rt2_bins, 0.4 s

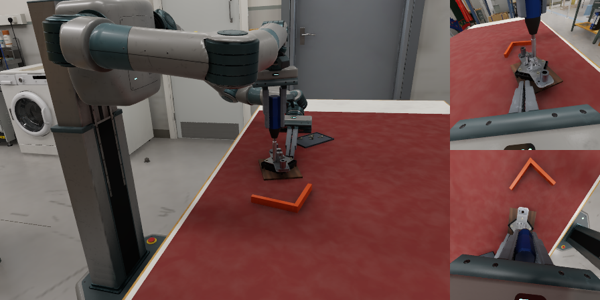R 529 30 165, 0 0 -100, -95 -30 -1, 34. L 569 119 22, 0 -86 -51, -100 0 0, 3. Base. Camera 672 -957 488, -28 88 -38, 96 27 -6

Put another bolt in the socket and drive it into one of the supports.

0 128 129 123 128 128 128 207 128 128 128 128 128 128 242 128 128 128
